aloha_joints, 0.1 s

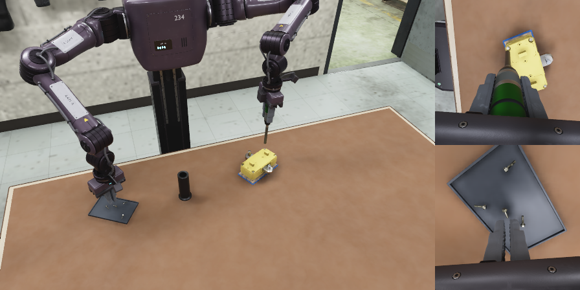R joints 89 49 -122 85 -61 2 -81, 473 -325 797, -7 -3 -100, 47 -88 0, 6. L joints 115 64 -119 118 -77 7 52, 413 279 972, -1 -3 -100, 100 -1 -1, 29. Torso joints 754. Base. Camera 1359 -214 1736, -72 23 -65, 31 95 -1
[2.011, 1.111, -2.085, 2.060, -1.352, 0.130, 0.908, 0.27, 1.545, 0.847, -2.134, 1.484, -1.057, 0.043, -1.414, 0.05, 0.754, 0.000, 0.000, 0.000]

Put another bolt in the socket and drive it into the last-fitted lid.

[2.013, 1.112, -2.084, 2.061, -1.354, 0.131, 0.909, 0.00, 1.545, 0.852, -2.137, 1.492, -1.050, 0.032, -1.420, 0.07, 0.754, 0.000, 0.000, 0.000]
